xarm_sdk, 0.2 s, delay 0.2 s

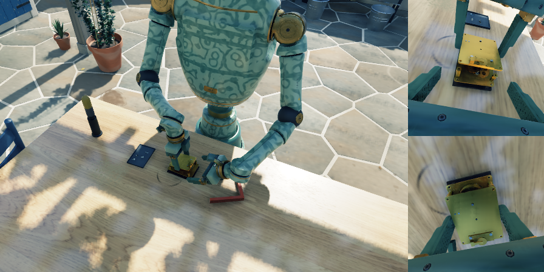R 401 -8 61, 0 16 -99, -100 0 0, 73. L 406 66 52, -10 -83 -55, -99 8 6, 110. Base. Camera 1054 351 983, -64 -26 -72, -41 91 3
right.set_servo_cartesian([401.1, -7.8, 61.0, 179.9, 9.1, -90.2])
right.set_gripper_position(562)
left.set_servo_cartesian([406.3, 66.0, 52.0, 173.5, -56.6, -89.3])
left.set_gripper_position(848)
base.move(0.0, 0.0, 0.0)

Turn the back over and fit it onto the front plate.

right.set_servo_cartesian([400.4, -6.7, 58.6, 179.9, 8.6, -90.2])
right.set_gripper_position(485)
left.set_servo_cartesian([406.5, 66.1, 51.9, 173.5, -56.7, -89.4])
base.move(0.0, -0.1, 0.0)
